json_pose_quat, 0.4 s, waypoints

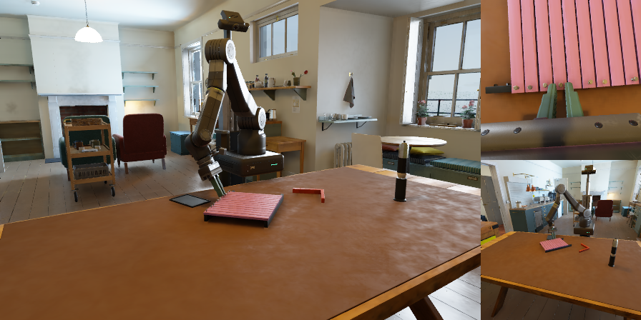R 352 -339 48, 35 28 -89, 67 -74 3, 12. Base. Camera 1463 -921 415, -84 51 -19, 52 85 -1
{"arm": {"position": [0.352, -0.339, 0.048], "rotation": [0.071, -0.906, -0.352, -0.222], "gripper": 0.012}, "base": [0.000, 0.000, 0.000]}

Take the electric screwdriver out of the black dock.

{"arm": {"position": [0.354, -0.337, 0.062], "rotation": [0.069, -0.907, -0.353, -0.219]}}
